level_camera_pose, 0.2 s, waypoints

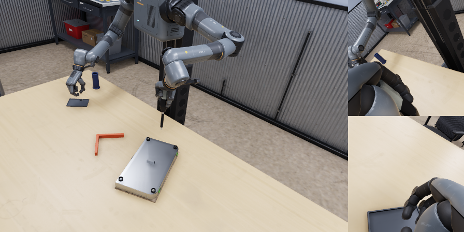R -480 795 1281, 21 98 -4, -57 9 -82, 3, tips 17 33 107, 25 60 109, 6 44 75, -13 40 66. L 17 584 929, -1 100 4, 42 4 -91, 22, tips 17 -29 123, 25 -65 124, 6 -70 124, -14 -43 57. Base. Camera 848, 5 57 82, 100 -9 0
R380699570521598496443509418003t500500500i500500500m500500500r500500500 L504646482499600504542504409022t500500500i500500500m500500500r500500500 B500500500

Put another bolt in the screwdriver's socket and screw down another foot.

R377702572507600497445501416003 L514652479501600504537503407007t503467486i501511497m499522490
